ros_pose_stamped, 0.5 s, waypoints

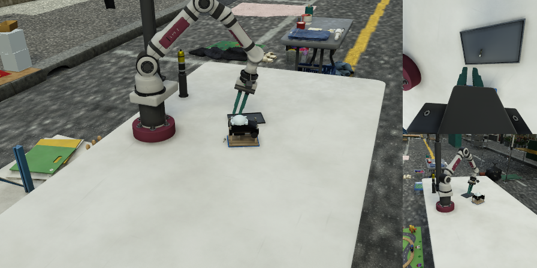R 288 178 820, -26 -10 -96, 93 24 -27, 12. Camera 815 -1242 1535, -39 79 -47, 91 42 -4
pose: {position: {x: 0.2885, y: 0.1782, z: 0.8205}, orientation: {x: -0.603, y: -0.785, z: 0.120, w: 0.071}}
gripper: {position: 0.0120}

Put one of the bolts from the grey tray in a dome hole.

pose: {position: {x: 0.2945, y: 0.2012, z: 0.7959}, orientation: {x: -0.633, y: -0.769, z: -0.045, w: 0.073}}
